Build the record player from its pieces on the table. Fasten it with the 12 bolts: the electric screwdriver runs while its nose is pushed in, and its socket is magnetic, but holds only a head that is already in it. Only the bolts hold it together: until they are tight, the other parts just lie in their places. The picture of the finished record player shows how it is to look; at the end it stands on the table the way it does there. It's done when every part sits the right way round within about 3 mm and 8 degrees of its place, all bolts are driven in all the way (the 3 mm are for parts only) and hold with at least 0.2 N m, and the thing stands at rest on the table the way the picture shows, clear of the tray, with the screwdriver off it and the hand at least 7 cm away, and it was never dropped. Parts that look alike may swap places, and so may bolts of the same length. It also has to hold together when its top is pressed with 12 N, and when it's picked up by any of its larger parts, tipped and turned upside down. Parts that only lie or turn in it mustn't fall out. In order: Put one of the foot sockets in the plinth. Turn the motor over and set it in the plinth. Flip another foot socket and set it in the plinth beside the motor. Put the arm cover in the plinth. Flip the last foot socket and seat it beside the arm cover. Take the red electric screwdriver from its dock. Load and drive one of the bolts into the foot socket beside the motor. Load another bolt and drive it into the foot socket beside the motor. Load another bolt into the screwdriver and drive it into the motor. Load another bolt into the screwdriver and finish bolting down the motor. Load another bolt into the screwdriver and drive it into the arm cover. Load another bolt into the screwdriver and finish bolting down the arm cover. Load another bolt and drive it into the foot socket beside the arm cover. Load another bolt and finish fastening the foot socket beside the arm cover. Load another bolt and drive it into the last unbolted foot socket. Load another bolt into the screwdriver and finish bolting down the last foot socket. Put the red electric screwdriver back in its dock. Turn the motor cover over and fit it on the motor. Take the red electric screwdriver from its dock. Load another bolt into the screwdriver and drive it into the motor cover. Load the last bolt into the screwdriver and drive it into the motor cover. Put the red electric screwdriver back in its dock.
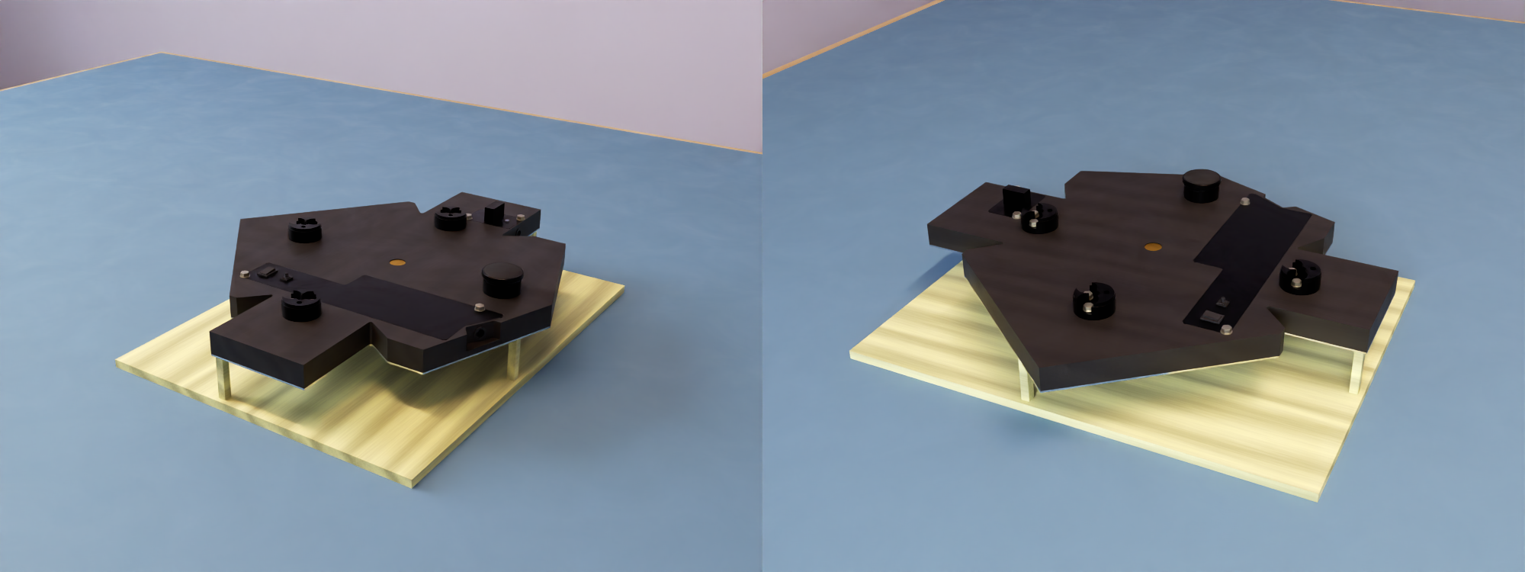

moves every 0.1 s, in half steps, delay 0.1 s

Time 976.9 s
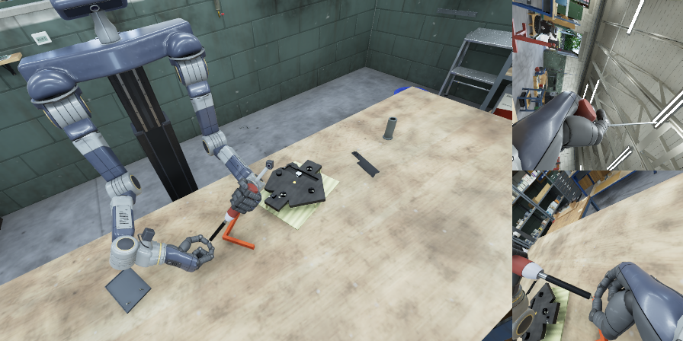C543 R441666351562534571563533429000t518538605i519551608m506545562r490543556l478542551e358649404 L468615360453419465447494585000t536437603i520465571m506466570r491469565l478470562e433653463

R498500502496510488500
Ri500497499
hold
hold
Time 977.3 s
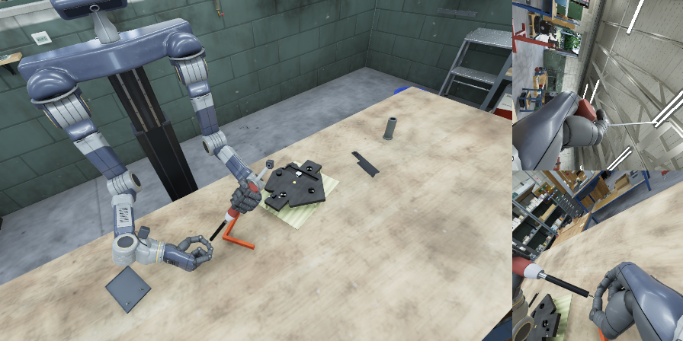C543 R441667351568531566561527425000t518540605i519550607m506545562r490543556l478542551e356650407 L468615360453419465447494584000t536437603i520465571m506466570r491469565l478470562e433653463

Rt500505498
hold
L496498503500502502500
Ri501496498
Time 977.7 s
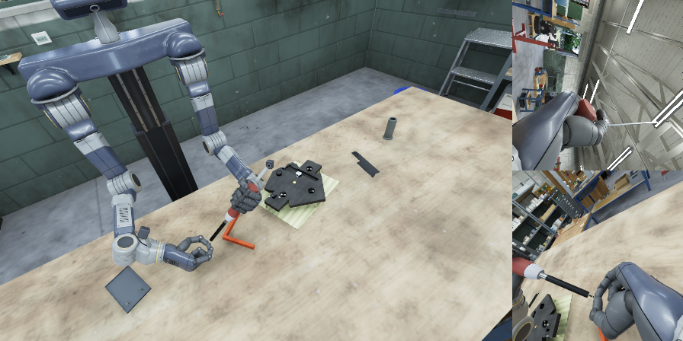C543 R441667351568531567561528425000t518540605i519550608m506545562r490543556l478542551e356650407 L468615359453419465447494584000t536437603i520465571m506466570r491469565l478470562e433653463

hold
hold
hold
hold
